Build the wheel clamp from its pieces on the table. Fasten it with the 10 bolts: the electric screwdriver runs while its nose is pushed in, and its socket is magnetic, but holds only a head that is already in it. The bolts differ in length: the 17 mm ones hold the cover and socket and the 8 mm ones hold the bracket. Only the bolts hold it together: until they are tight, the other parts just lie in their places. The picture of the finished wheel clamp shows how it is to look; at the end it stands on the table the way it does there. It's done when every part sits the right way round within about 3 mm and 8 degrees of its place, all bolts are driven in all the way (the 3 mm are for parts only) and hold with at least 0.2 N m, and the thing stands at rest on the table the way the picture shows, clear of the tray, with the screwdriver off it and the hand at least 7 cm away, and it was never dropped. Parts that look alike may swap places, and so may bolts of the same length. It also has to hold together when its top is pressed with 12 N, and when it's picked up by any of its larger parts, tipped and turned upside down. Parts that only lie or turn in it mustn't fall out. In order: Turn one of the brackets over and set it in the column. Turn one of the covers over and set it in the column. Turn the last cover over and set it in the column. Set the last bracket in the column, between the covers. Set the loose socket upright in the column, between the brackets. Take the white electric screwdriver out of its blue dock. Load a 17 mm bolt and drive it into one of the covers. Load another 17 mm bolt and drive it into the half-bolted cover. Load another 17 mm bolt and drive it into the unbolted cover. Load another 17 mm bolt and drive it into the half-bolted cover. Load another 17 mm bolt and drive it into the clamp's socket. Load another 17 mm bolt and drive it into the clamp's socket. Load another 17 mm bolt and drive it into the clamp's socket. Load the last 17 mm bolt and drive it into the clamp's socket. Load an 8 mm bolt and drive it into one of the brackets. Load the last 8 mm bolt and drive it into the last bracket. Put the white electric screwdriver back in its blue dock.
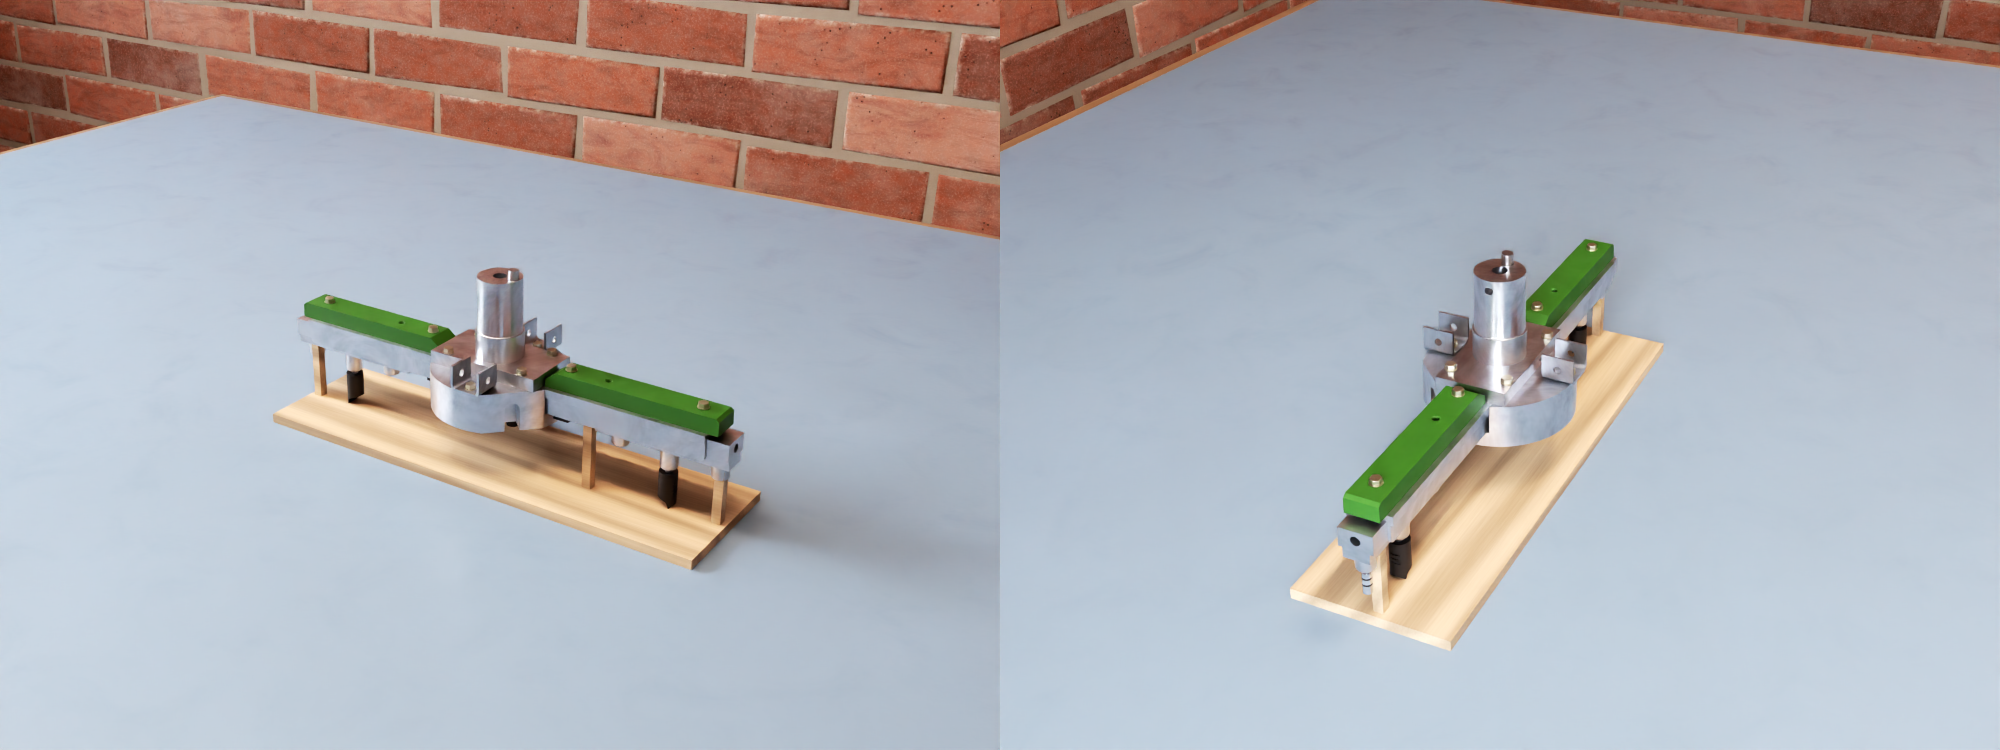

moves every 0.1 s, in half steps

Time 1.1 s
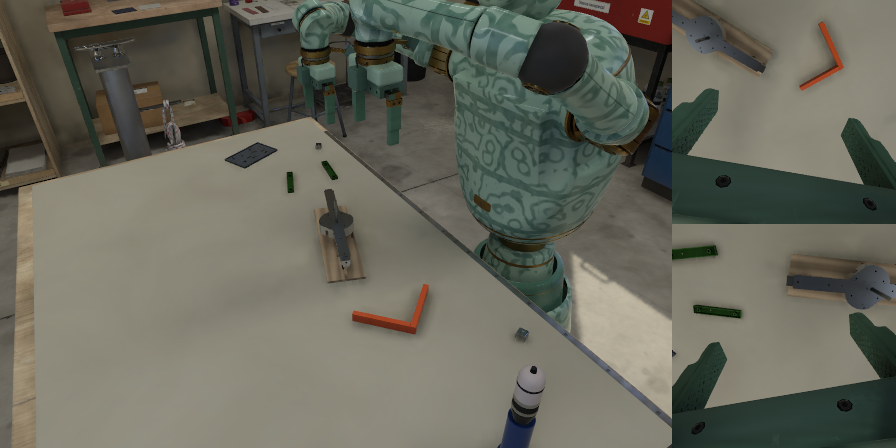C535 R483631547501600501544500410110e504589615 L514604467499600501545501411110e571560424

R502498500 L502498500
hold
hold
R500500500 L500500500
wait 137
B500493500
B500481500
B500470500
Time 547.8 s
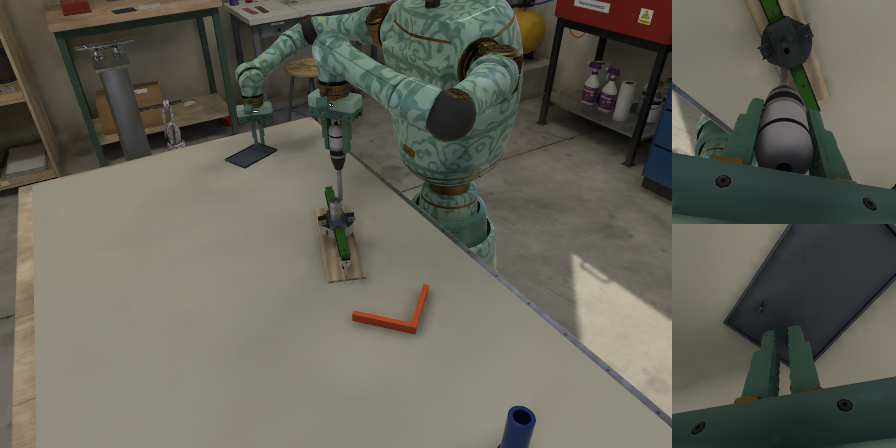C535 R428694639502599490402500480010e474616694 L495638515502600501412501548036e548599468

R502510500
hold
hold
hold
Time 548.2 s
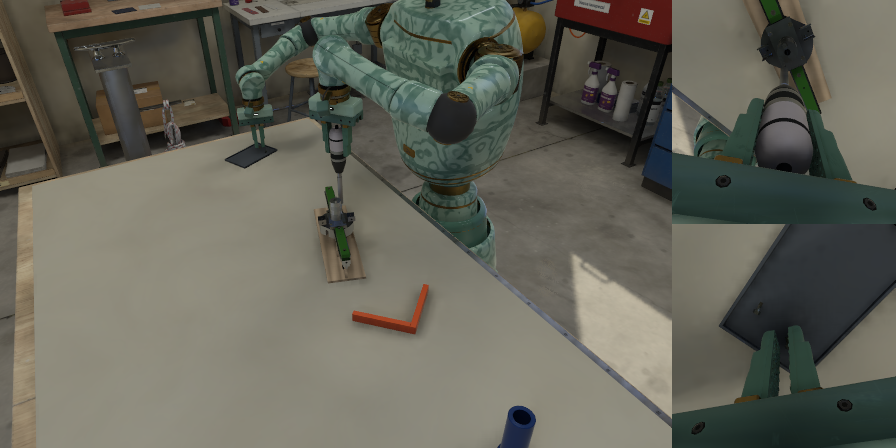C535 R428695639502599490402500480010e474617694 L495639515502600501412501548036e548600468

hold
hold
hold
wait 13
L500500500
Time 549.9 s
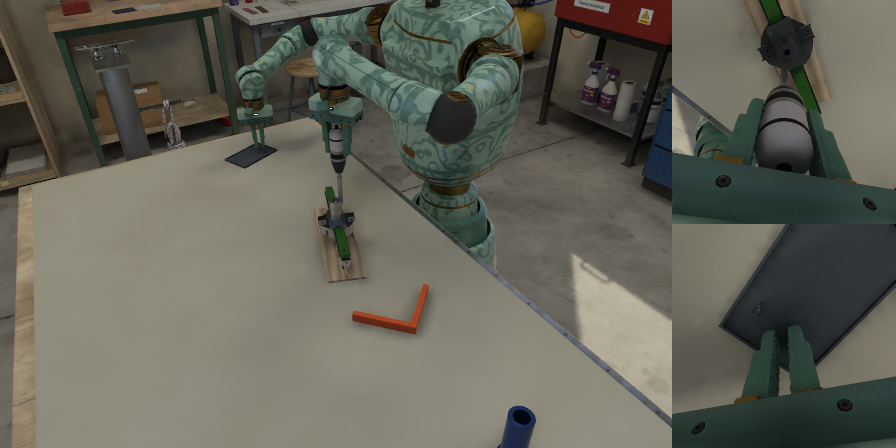C535 R428695639502599490402500480010e474617694 L495639515502600501412501548036e548600468

L500504498
L502506498
L502506500
hold
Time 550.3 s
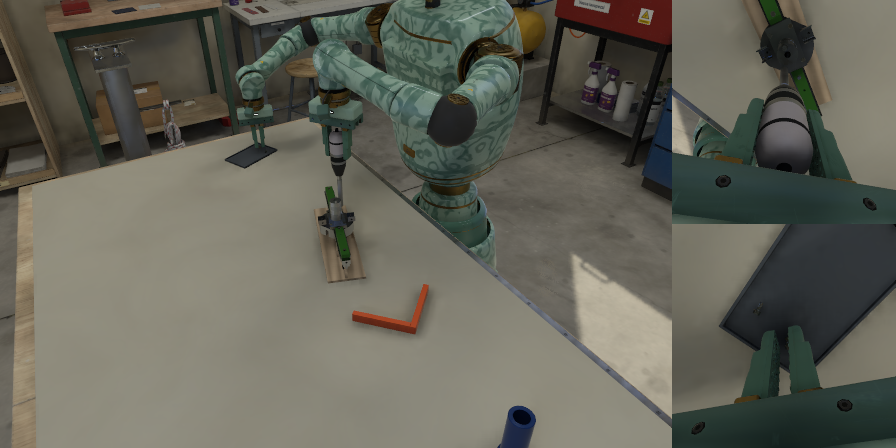C535 R428695639502599490402500480010e474617694 L495641515502600501412501548036e548601468

hold
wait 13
L502500500
L502506500
L502508502
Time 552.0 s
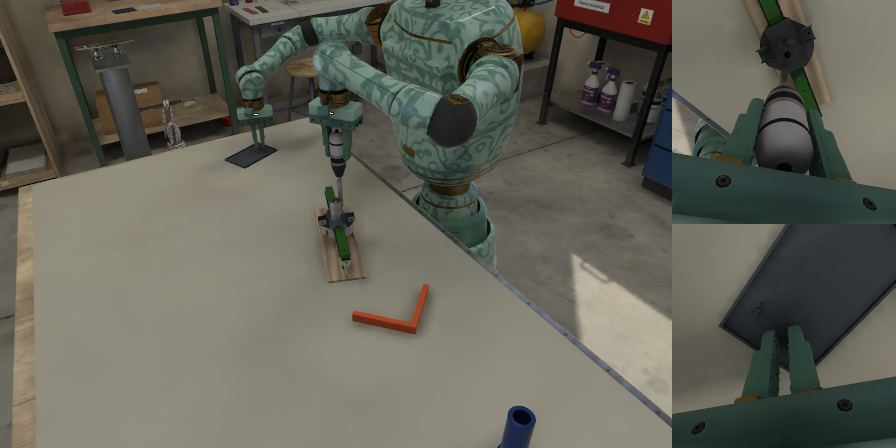C535 R428695639502599490402500480010e474617694 L495642515502600501412501548036e548601468

L502506502
L500504500
hold
hold
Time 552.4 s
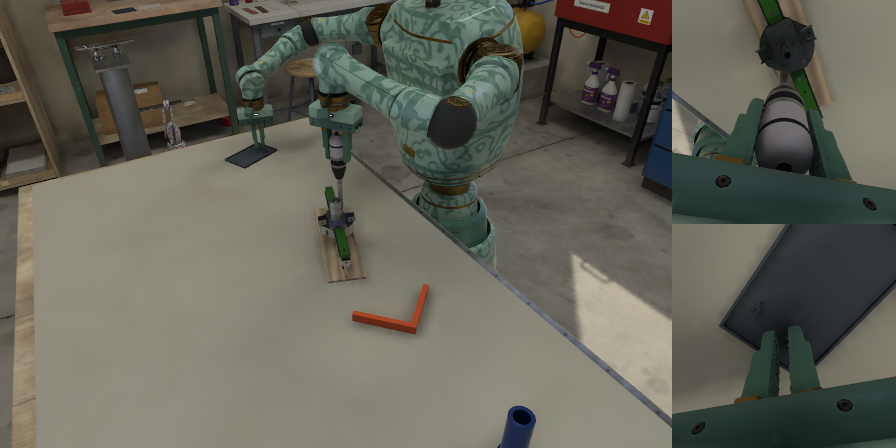C535 R428695639502599490402500480010e474617694 L495643515502600502412501548036e548602468

hold
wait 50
R502496496500510500500 L502502500
R504492490498526500500 L502506500
R506486484496544500500 L502510500
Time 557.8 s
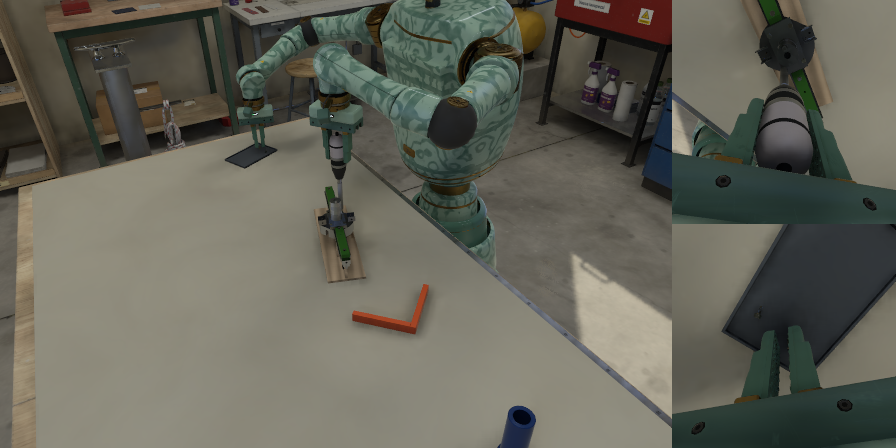C535 R429694638501599489401500489010e474617694 L495643515502600501412501548036e549602468

R509482480494558502503 L500510500
R511482476492566502500 L500510500
R513482476492568502495e506492508
R511488480494564502500
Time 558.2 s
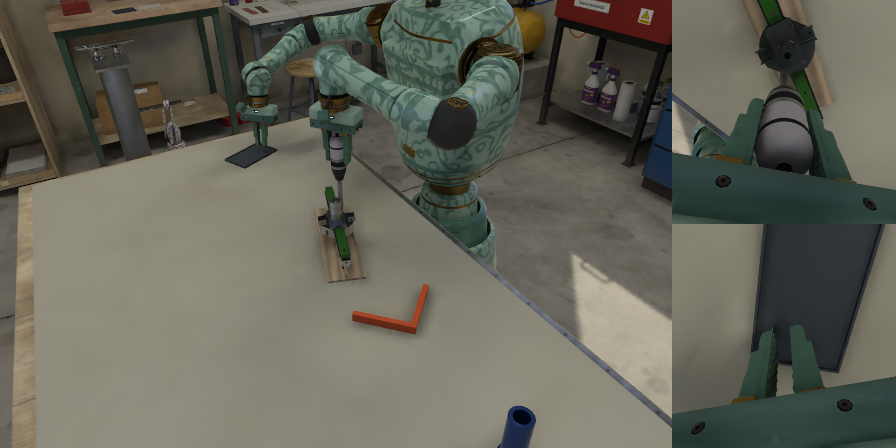C535 R431691633494599485407499536007e476616696 L495644515502600501412501548036e549603468

R509498482494558502500
R506514486496540500500
R504526492498518500500
R502524498
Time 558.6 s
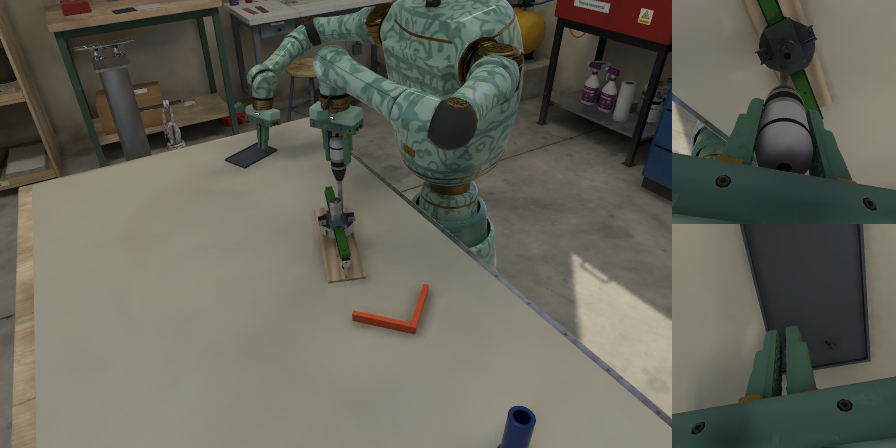C535 R433693630489598485422500562006e476618696 L495644515502600501412501548036e549603468

hold
hold
hold
hold
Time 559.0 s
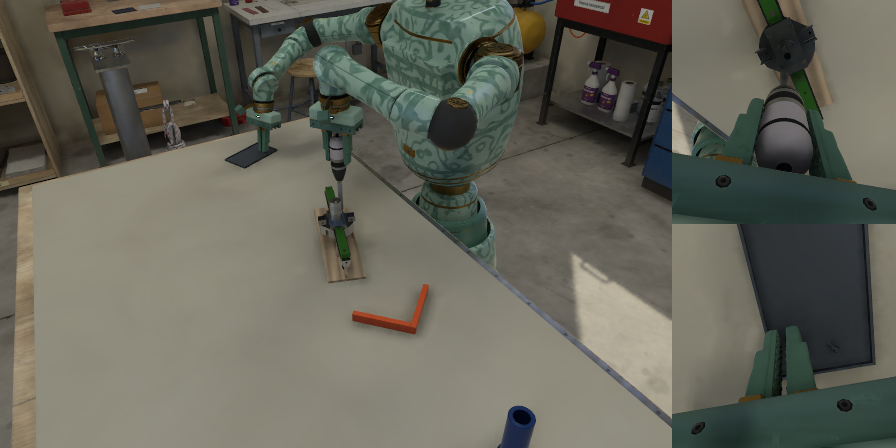C535 R433694630489598485422500562006e476618696 L495644515502600501412501548036e549603468

hold
hold
hold
hold
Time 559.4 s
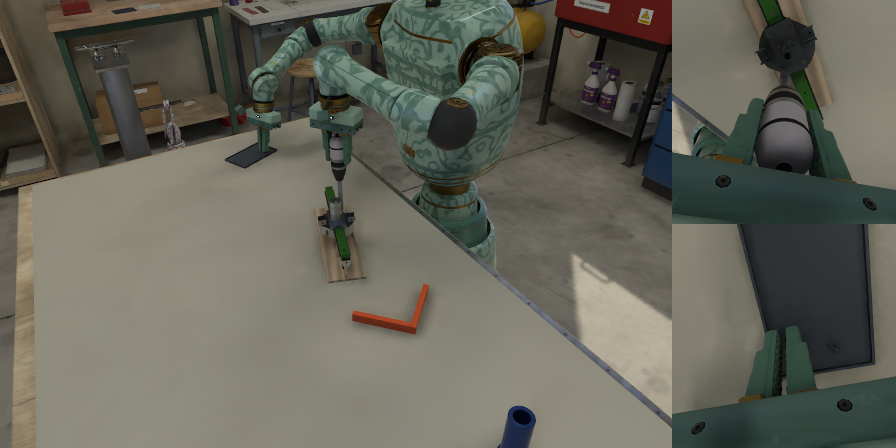C535 R433694630489598485422500562006e476618696 L495644515502600501412501548036e549603468

hold
hold
R500500500
hold
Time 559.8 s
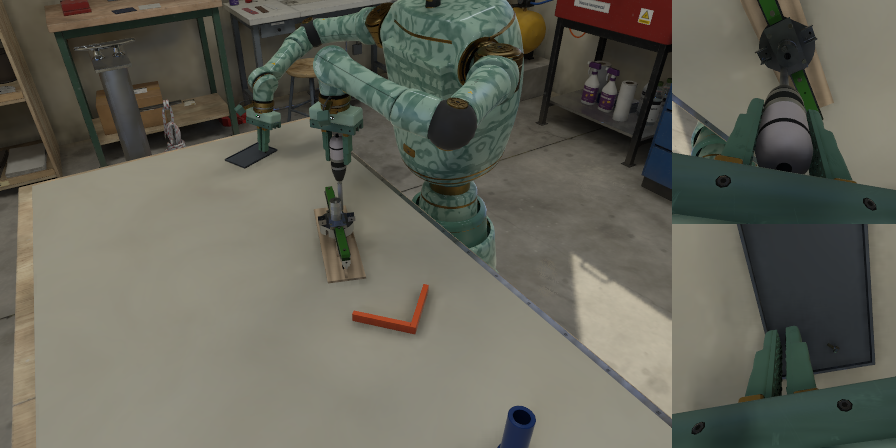C535 R433694630488598485422500562006e476618696 L495644515502600501412501548036e549603468

hold
hold
hold
hold
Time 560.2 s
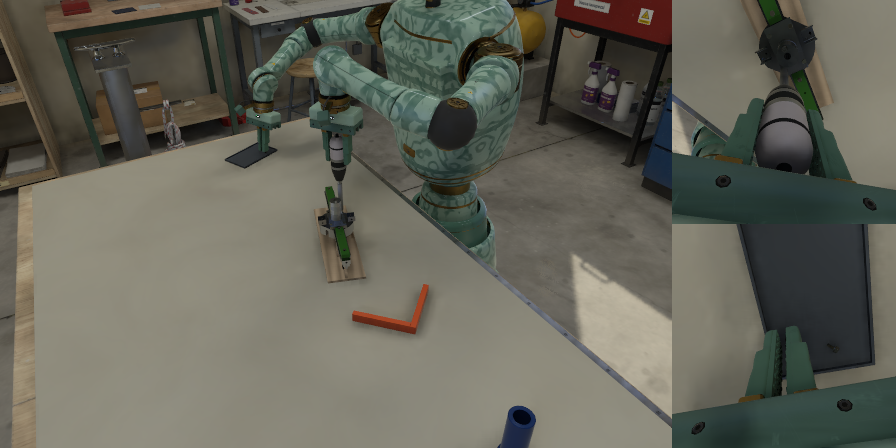C535 R433695630489598485422500562006e476618696 L495644515502600501412501548036e549603468

hold
hold
hold
hold
